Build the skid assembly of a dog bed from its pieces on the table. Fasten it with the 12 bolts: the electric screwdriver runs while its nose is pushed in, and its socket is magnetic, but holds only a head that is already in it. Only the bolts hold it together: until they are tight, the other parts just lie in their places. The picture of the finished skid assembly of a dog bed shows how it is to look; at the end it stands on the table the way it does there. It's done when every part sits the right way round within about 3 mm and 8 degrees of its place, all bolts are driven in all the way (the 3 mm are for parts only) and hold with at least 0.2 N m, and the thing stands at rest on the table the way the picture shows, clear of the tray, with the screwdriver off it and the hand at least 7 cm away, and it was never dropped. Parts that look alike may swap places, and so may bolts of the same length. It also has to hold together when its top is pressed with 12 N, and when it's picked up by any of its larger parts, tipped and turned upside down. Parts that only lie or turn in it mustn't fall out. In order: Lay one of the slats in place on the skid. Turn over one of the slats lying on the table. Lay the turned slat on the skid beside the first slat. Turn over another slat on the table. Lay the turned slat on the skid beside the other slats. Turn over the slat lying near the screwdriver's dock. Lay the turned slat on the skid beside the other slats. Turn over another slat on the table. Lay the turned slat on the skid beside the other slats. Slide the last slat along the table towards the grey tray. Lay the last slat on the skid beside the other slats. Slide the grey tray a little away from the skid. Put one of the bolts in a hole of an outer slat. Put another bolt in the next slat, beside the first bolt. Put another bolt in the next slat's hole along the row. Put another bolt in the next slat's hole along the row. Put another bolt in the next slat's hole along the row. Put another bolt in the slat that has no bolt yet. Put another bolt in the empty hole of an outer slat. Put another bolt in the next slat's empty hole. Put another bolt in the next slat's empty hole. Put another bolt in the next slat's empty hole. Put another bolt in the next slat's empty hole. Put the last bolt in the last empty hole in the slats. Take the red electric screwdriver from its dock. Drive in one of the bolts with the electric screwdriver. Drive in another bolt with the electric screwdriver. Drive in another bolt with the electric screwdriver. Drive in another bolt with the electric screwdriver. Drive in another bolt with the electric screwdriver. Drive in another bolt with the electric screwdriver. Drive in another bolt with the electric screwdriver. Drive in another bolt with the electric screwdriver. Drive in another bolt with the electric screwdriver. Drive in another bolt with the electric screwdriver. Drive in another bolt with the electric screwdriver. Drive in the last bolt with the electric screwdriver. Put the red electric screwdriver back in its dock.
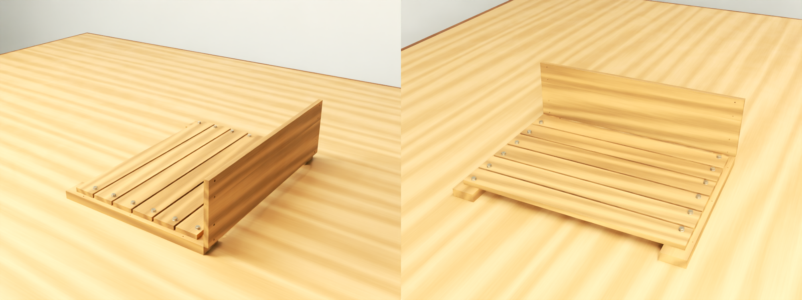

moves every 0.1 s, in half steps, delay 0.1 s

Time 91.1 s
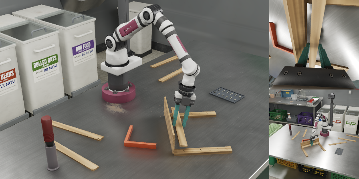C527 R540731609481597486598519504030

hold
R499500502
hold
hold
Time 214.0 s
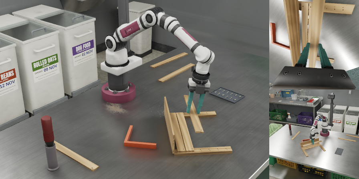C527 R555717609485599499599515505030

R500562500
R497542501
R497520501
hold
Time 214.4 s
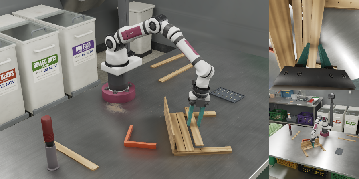C527 R556731609486599499599514504030

hold
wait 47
R500504500
R498510499
R499514497
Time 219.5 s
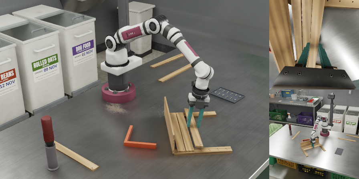C527 R555732610486599499599514504030

R500514500
R500512500
R500510500500500500515
R500506500500500500505
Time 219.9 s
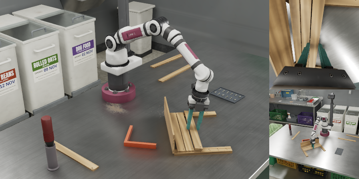C527 R555735609486599499599514504030

hold
hold
hold
hold
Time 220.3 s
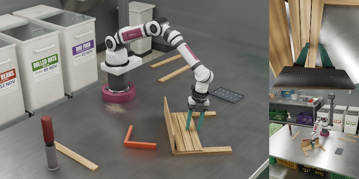C527 R555736609486599499599514504035

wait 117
R502494501
R504474500
R504450500500500500507
R498424496498498496500
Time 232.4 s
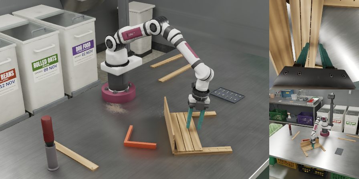C527 R556732609486599499599514504035

R488408493495496493500
R474398492493494492500
R456404493494490494500
R431426493499486497500
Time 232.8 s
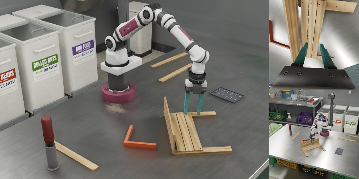C527 R553713608492599494599509507042

R407454493505484503500
R394484493510482506500
R387506493514480508500
R385518492515480506500
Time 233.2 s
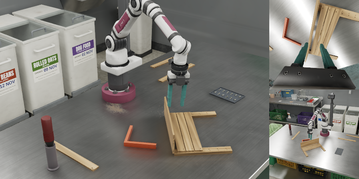C527 R534705607492600497598508520042

R385520492515482506500
R387520493514484503500
R386518495513486501500
R388518494512486500500
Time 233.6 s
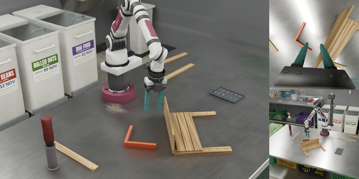C527 R510709605491599506594507533042

R388520494512486500500
R387522493511488497500
R387522493509488496500
R389522492505488496500
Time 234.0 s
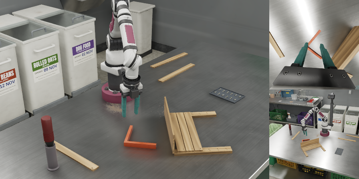C527 R487713604494599512591500542042

R390520491503488495500
R390520491501488494500
R389522490501488494500
R388522491498488495500
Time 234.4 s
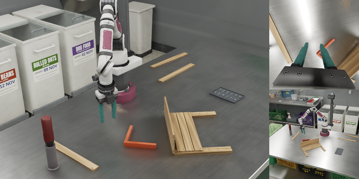C527 R468716602498599514587495549042

R387522493496486495500
R388522491493484496500
R389522490492484498500
R389522490491484500500
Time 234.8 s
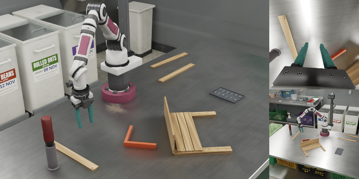C527 R442721600503599511581491558042

R386520490488482500500
R386520490487480502500
R389524492489480503500
R402530495491482504500
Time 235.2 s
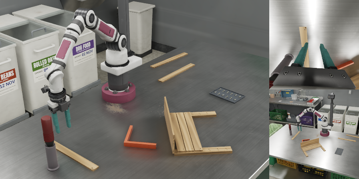C527 R419725598503600504572495569042

R420534499493486505500
R454536499
R484534500
R498522499
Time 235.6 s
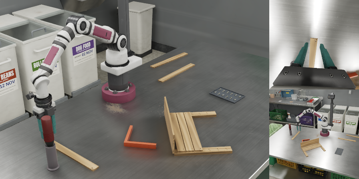C527 R406732598501600500566499575042

hold
hold
hold
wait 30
R500506500
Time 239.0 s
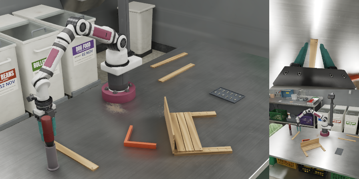C527 R406734598501600500567500575042

R499514502
R499520502
R499522502
R500520500
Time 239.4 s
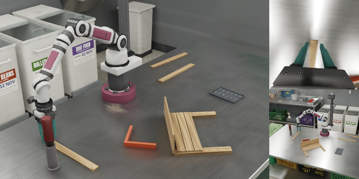C527 R406737598501600500567499575042

R498514499500498500497
R498508499500498500496
R500504500500500500509
R500502500500500500497
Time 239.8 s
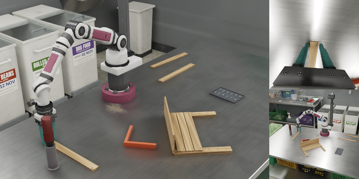C527 R406740598501600500566499575038

R500500500
R500500500500500500497
R500500500500500500497
hold
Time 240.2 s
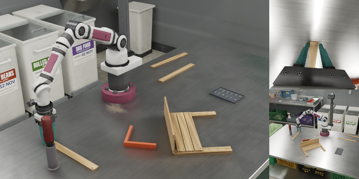C527 R406740598501600500566499575036

R500500500500500500497
hold
R500500500500500500497
R500500500500500500497
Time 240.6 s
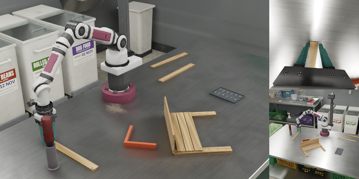C527 R406740598501600500566499575035

hold
R500500500500500500497
hold
hold
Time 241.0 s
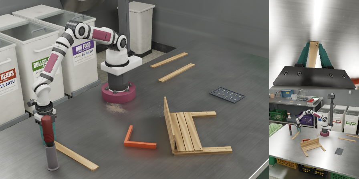C527 R406740598501600500566499575032

R500500500500500500496
R500500500500500500509
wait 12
R500500500500500500508
R500488500
R500472500498502499500
R502448501497502498500
R502426501496500495500
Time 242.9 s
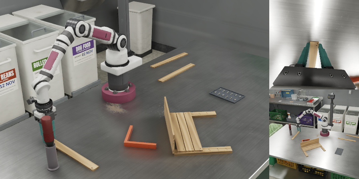C527 R406736598501600499567500575031

R503408502495502493500
R503396502493502489500
R505392503491502488500
R505390503491502488500
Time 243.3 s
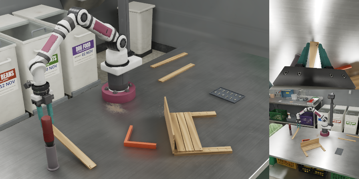C527 R406716598506600494567501574031

R505388503491504488500
R507388504491504488500
R509390505493504489500
R510390506495506493500
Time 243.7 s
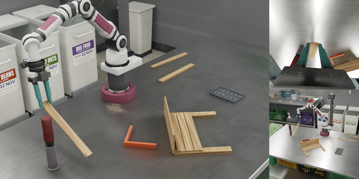C527 R408692599513598486569501572031

R512398507498496495500
R513412510499482497500
R515428511501470498500
R515440511501464498500
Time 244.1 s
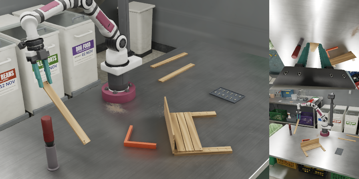C527 R410672601516598486564500577031

R517454514501464498500
R524466518501470498500
R528482520500476500500
R526496519500482500500
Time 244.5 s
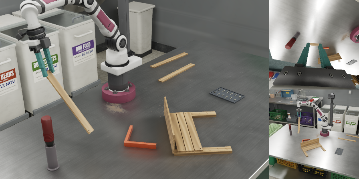C527 R414664604519598490546500589031

R517502514501490498500
R508502507501496498500
hold
hold
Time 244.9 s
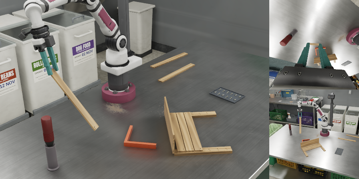C527 R417664607520598492538500593031

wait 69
R500500500500500500505
R503502499502500505500
R505504498505500512500
R511508497508500518500
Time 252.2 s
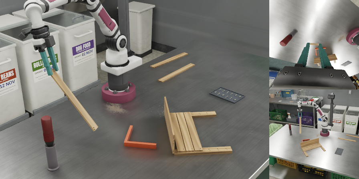C527 R417664607519598492538500593031

R515510494510500527500
R516510493512500532500
R518508492515500534500
R518508492515500534500
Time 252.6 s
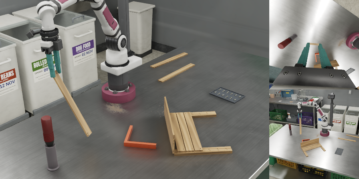C527 R420666606501600499538500592031

R518508492514498536500
R520506493514498536500
R521506491515500534500
R524508490514500533500
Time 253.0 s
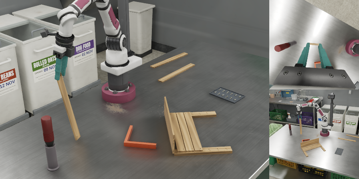C527 R424668605475596510537500593031

R530510487514500533500
R548512481511500529500
R566518473510500524500
R584522465505500512500
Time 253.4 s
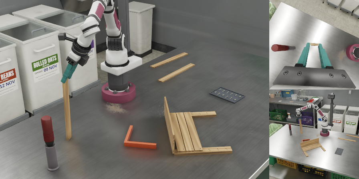C527 R429670603455587519537500593031

R595526462
R596534460
R596540460498500495500
R596546460497500489500
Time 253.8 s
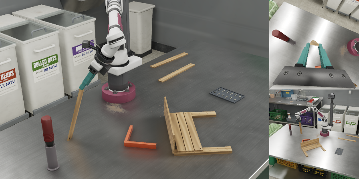C527 R449675594446582522538500593031

R595550462494500483500
R592558463490500476500
R591564462489500471500
R588572462486500467500
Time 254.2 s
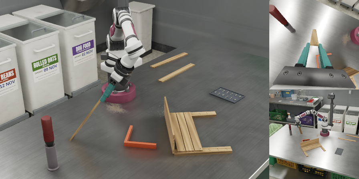C527 R469685587454586519538500593031

R584578465484498463500
R575586469483498461500
R565592470484500459500
R553598475485500462500
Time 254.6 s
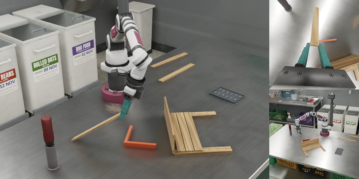C527 R486701580474596511537500593031

R544600479485502466500
R534602485488502473505
R526598487490500481500
R517586491495500488500
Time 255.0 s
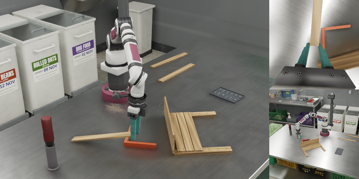C527 R496722576496600503537499593030

R508570493
R502552497498502496500
R501536498497502498515
hold
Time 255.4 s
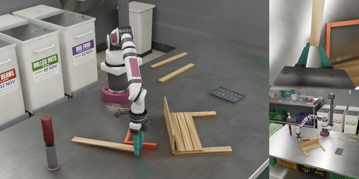C527 R499737575500600501538499593031

R499504497498500499500
R499500497
hold
hold
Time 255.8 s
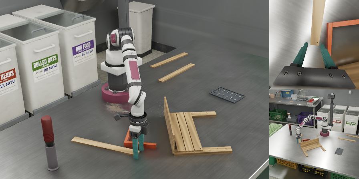C527 R499740574501600500538500593046

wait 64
R499498502
R496484502
R486470504
R460468514
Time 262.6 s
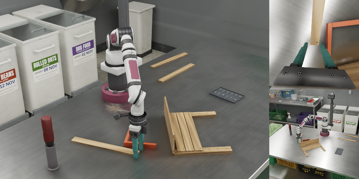C527 R498738575501600500538500593046

R432472523502498501500
R417476533
R410478537
R408480540
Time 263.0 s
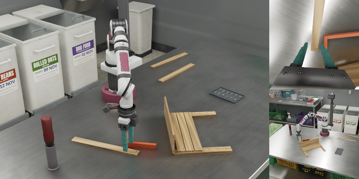C527 R486732579501600500537500593046

R410484541
R423494535502502501500
R440508528
R468520516
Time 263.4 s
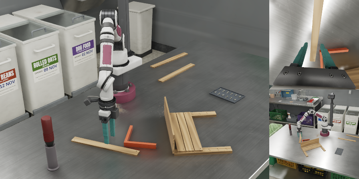C527 R468729587502600499538500593046

R489526507
R497518501
hold
hold
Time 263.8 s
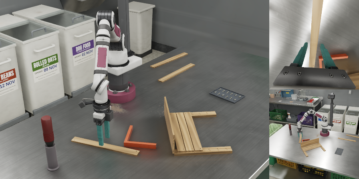C527 R464733589501600500538499593046

hold
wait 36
R500504500
R500512500
R500520500
